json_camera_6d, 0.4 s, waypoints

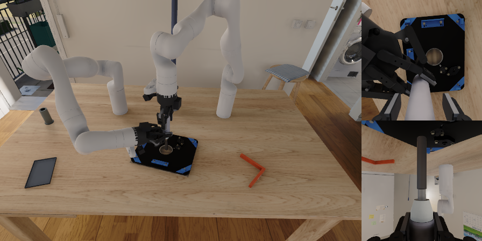R -66 50 851, 83 -10 54, -49 -58 65, 30. L -56 2 816, -4 76 65, 34 -60 73, 58. Camera 783, 4 -77 -64
{"right": {"position": [-0.066, 0.050, 0.851], "rotation": [-0.251, 0.812, 0.527, -0.493, -0.575, 0.653], "gripper": 0.030}, "left": {"position": [-0.056, 0.002, 0.816], "rotation": [-0.940, -0.247, 0.236, 0.340, -0.598, 0.726], "gripper": 0.058}}

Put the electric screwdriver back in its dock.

{"right": {"position": [-0.141, 0.049, 0.836], "rotation": [-0.291, 0.788, 0.543, -0.365, -0.616, 0.698], "gripper": 0.000}, "left": {"position": [-0.037, -0.042, 0.778], "rotation": [-0.940, -0.248, 0.236, 0.340, -0.595, 0.728], "gripper": 0.058}}
